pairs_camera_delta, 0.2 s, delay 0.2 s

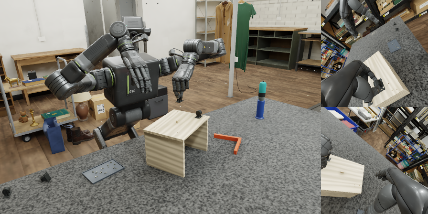R -78 -82 964, 4 93 36, 57 27 -77, 96, tips 15 -12 123, 21 106 124, 4 106 125, -13 107 122, -28 104 102. L 85 -53 1098, 4 93 36, 54 -32 77, 3, tips 15 -34 123, 16 -59 124, 7 -45 62, -10 -43 55, -22 -42 51. Base. Camera 600, -4 -93 -35

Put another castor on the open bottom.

R: position x=+0 y=+0 z=+0 rotation rx=-0.1 ry=+0.0 rz=+0.1 | L: position x=+1 y=+30 z=+13 rotation rx=-0.1 ry=+0.0 rz=+0.0 grip=-3 thumb thumb_x=+1 thumb_y=-11 thumb_z=-3 index index_x=+1 index_y=+10 index_z=-3 middle middle_x=+0 middle_y=+0 middle_z=+0 ring ring_x=+0 ring_y=+0 ring_z=+0 little little_x=+1 little_y=+0 little_z=+0 | base forward=+0 left=+0 turn_left=+0.0
